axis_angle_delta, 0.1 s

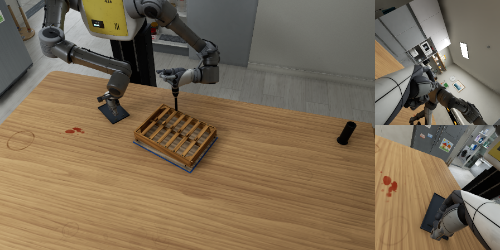R 496 161 813, 12 6 -99, -67 -73 -12, 0, tips 18 41 122, 19 60 124, 7 47 80, -11 43 71. L 418 379 1045, -5 -99 15, -99 3 -13, 0, tips 25 -83 120, 25 -85 101, 6 -35 63, -13 -33 58. Base. Camera 1395 764 1816, -66 -18 -73, -25 97 -1

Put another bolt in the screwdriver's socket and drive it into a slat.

right position: 0.0 0.0 0.0; thumb: 0.0 0.0 0.0; index: -0.1 0.0 0.0; middle: 0.0 0.0 0.0; ring: 0.0 0.0 0.0
left position: 0.0 0.1 -0.3; rotation: -0.94 0.34 0.06 1.0; thumb: 0.3 -1.3 -1.1; index: 0.0 0.7 -0.1; middle: 0.0 -0.4 -0.3; ring: 0.0 -0.2 -0.3
base: 0.0 0.0 0.0
